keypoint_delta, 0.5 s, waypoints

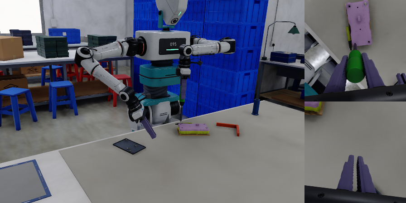R 20 585 1249, 52 85 -2, -4 1 -100, 8. L 183 425 1440, -1 100 0, 6 0 -100, 32. Base. Camera 1401, 1 31 95, 100 -3 0

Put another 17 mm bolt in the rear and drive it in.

R494497499460520440418519448 L500499500498500532502500468 B500500500
